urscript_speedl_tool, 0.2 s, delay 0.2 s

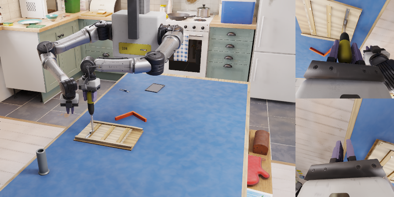R -434 796 1616, -9 96 28, 99 6 12, 13. L -291 662 1483, -2 100 -4, -96 -1 27, 32. Base. Camera 877, 0 41 91, 100 0 0

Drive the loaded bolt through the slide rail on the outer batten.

speedl(in_tool([0.000, 0.000, 0.000, 0.00, 0.00, 0.00]), a=5) # right
rq_move(220) # right
speedl(in_tool([-0.006, 0.001, 0.004, 0.00, 0.00, 0.00]), a=5) # left
rq_move(255) # left
set_base([0.000, 0.000, 0.00])
